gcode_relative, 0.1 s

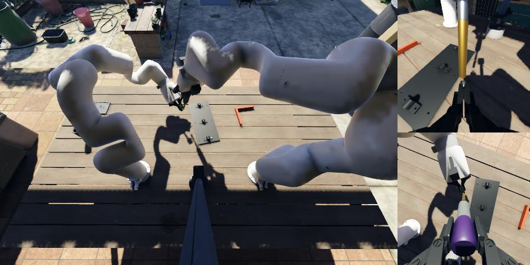R 355 50 313, 28 21 -94, 40 -91 -9, 34. L 431 113 101, -66 -56 -50, -65 76 0, 2. Camera -97 0 788, 46 0 -89, 0 -100 0

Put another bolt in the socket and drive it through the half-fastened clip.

T1 G91 G1 X0.3 Y0.3 Z-0.4 A0.0 B0.0 C0.0 S0.0
T2 G91 G1 X0.0 Y0.0 Z0.0 A0.0 B0.0 C0.0 S0.0
